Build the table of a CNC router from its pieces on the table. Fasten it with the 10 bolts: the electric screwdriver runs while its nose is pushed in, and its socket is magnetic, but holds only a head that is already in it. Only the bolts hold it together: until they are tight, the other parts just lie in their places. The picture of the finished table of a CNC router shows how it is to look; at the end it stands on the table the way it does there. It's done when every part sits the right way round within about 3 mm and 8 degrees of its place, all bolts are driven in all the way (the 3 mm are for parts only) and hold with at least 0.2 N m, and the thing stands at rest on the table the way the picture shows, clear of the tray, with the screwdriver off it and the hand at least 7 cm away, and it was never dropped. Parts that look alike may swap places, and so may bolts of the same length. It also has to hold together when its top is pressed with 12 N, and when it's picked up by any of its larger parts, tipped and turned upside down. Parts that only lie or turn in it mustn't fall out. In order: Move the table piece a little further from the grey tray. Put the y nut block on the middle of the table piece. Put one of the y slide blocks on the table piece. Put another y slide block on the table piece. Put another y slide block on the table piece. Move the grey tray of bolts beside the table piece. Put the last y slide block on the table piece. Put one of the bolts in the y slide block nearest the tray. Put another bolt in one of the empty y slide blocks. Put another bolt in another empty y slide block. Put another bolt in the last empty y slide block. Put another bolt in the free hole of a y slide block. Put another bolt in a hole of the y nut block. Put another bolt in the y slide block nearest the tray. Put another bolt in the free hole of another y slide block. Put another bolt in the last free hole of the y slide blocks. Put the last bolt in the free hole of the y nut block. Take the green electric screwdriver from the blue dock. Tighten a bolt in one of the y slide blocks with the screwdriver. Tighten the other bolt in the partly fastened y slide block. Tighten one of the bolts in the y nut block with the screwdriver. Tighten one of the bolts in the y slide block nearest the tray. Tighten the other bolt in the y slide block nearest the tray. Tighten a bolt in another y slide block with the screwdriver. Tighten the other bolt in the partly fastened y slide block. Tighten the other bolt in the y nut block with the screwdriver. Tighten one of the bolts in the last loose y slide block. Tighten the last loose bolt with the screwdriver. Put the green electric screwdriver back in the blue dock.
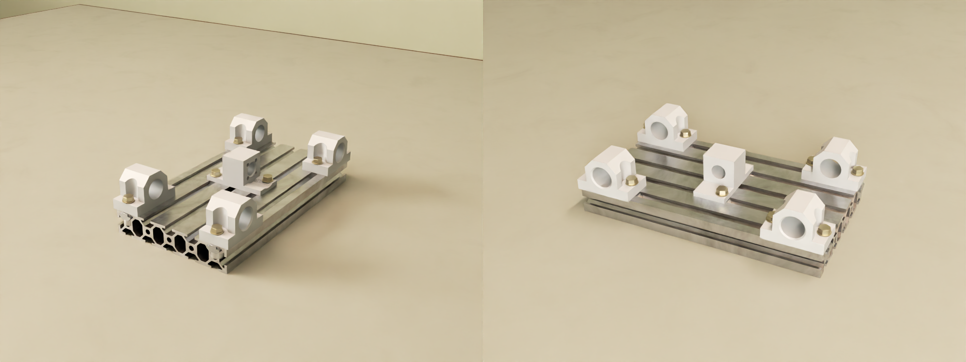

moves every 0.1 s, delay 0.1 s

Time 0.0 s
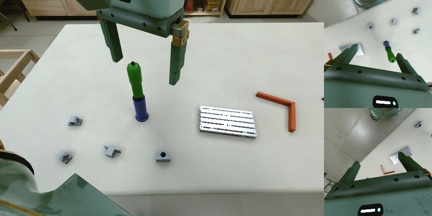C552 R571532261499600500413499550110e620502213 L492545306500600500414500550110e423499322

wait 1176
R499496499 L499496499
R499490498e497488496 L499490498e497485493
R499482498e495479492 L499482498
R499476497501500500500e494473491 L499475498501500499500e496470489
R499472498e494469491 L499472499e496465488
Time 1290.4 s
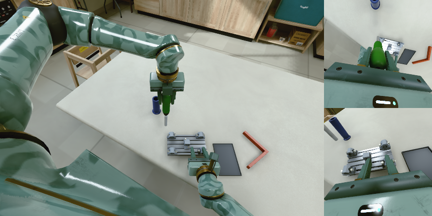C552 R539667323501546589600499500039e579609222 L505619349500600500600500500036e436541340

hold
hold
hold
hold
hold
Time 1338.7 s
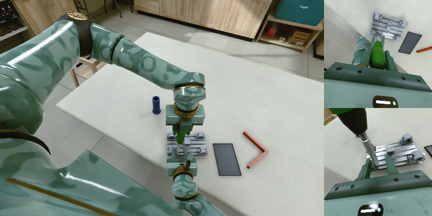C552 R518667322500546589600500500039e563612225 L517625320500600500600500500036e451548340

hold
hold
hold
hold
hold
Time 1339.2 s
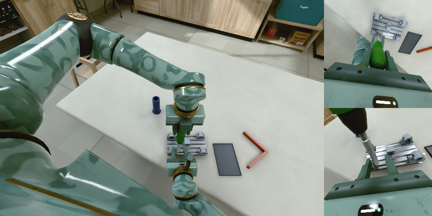C552 R518667322500546589600500500039e563612225 L517625320500600500600500500036e451548340

hold
hold
hold
hold
hold
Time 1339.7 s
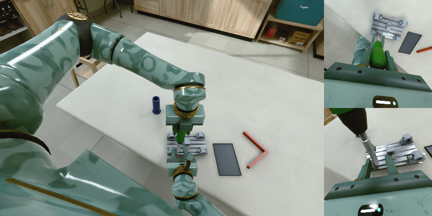C552 R518667322500546589600500500039e563612225 L517625320500600500600500500036e451548340

hold
hold
hold
hold
hold
hold
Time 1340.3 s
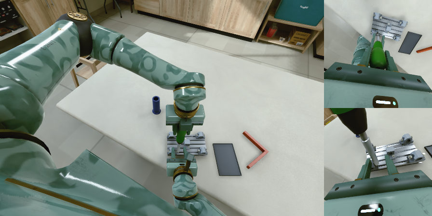C552 R518667322500546589600500500039e563612225 L517625320500600500600500500036e451548340

hold
hold
hold
hold
hold
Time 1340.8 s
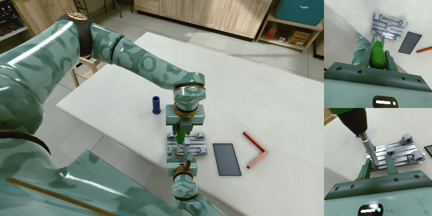C552 R518667322500546589600500500039e563612225 L517625320500600500600500500036e451548340

hold
hold
hold
hold
hold
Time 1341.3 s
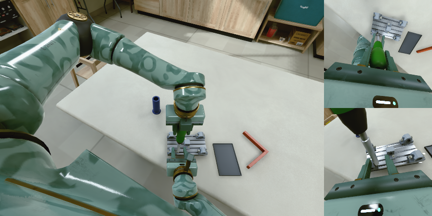C552 R518667322500546589600500500039e563612225 L517625320500600500600500500036e451548340

hold
hold
hold
hold
hold
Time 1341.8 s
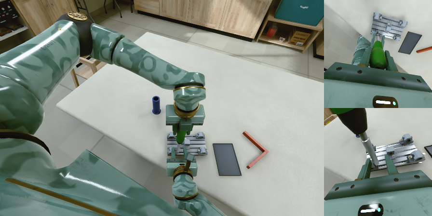C552 R518667322500546589600500500039e563612225 L517625320500600500600500500036e451548340

hold
hold
hold
hold
hold
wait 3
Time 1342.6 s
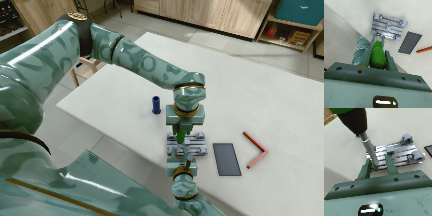C552 R518667322500546589600500500039e563612225 L517625320500600500600500500036e451548340

hold
hold
hold
hold
hold
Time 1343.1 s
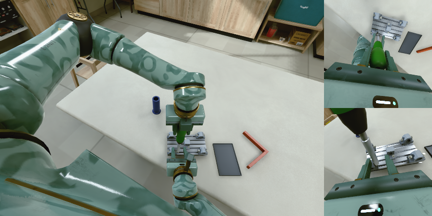C552 R518667322500546589600500500039e563612225 L517625320500600500600500500036e451548340

hold
hold
hold
hold
hold
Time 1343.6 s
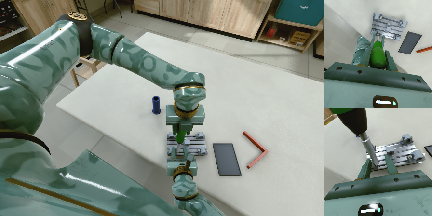C552 R518667322500546589600500500039e563612225 L517625320500600500600500500036e451548340

hold
hold
hold
hold
hold
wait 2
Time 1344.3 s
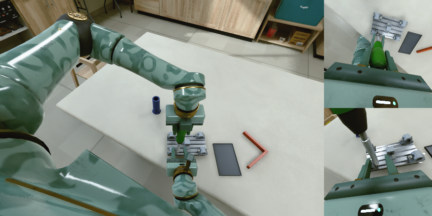C552 R518667322500546589600500500039e563612225 L517625320500600500600500500036e451548340

hold
hold
L499500501
L497502503
L496504505
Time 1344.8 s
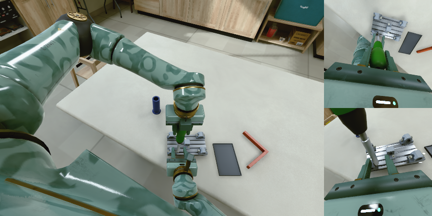C552 R518667322500546589600500500039e563612225 L517626320500600500600500499036e451548340

L496504505
L497505502e500499500
L499505500
L500503500
hold
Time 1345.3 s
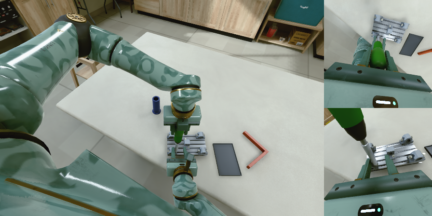C552 R518667322500546589600500500039e563612225 L516629322500600500600500500036e450549340

hold
hold
hold
hold
hold
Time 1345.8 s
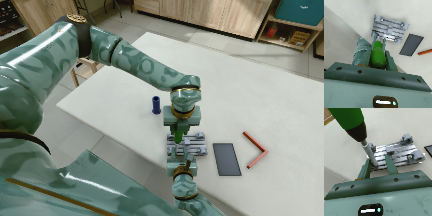C552 R518667322500546589600500500039e563612225 L516629322500600500600500500036e449549340

hold
hold
hold
hold
hold
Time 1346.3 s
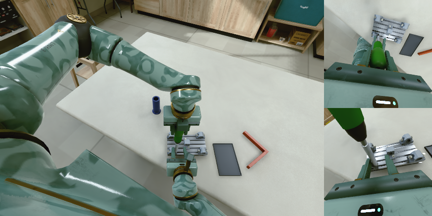C552 R518667322500546589600500500039e563612225 L516629322500600500600500500036e449549340

hold
hold
hold
hold
hold
hold
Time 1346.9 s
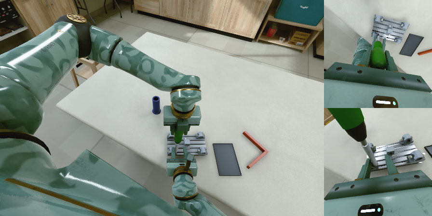C552 R518667322500546589600500500039e563612225 L516629322500600500600500500036e449549340

hold
hold
hold
hold
hold
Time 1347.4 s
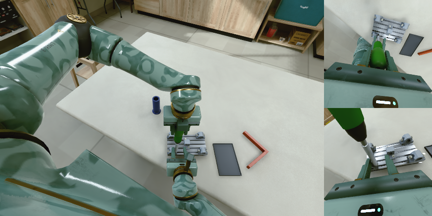C552 R518667322500546589600500500039e563612225 L516629322500600500600500500036e449549340

L501501499
L501503500
hold
L500500500
L500500500
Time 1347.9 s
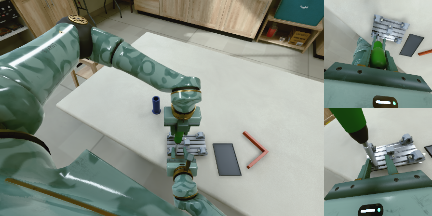C552 R518667322500546589600500500039e563612225 L516630322500600500600500500036e450550340

L500501500
hold
hold
L499501501
L499501502
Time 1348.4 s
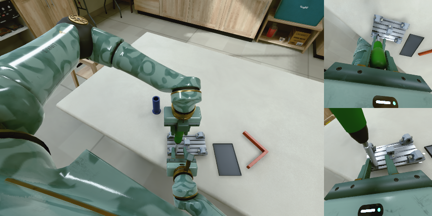C552 R518667322500546589600500500039e563612225 L516630322500600500600500500036e450550340

hold
L499501502
hold
hold
L500502500
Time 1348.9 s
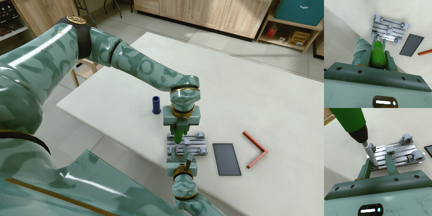C552 R518667322500546589600500500039e563612225 L516630323501600499600499500036e449550340

hold
L500503501
L500503501
L500503501
L500503500
